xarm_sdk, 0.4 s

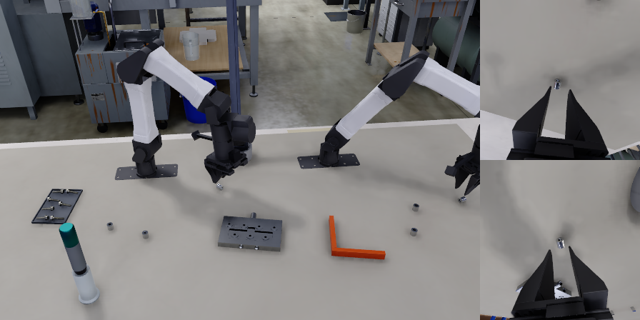R 170 -71 46, 10 9 -99, -71 70 -1, 31. L 299 625 50, -3 10 -99, -95 -32 0, 31. Camera 1211 -80 847, -81 6 -58, 8 100 -1
right.set_servo_cartesian([169.9, -71.1, 45.5, -179.6, 7.8, -134.4])
right.set_gripper_position(356)
left.set_servo_cartesian([299.4, 624.9, 50.2, 179.9, 6.0, -71.6])
left.set_gripper_position(351)

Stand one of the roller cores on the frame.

right.set_servo_cartesian([169.8, -71.4, 45.2, -179.6, 7.8, -134.4])
left.set_servo_cartesian([300.8, 627.5, 46.0, 180.0, 6.2, -71.3])
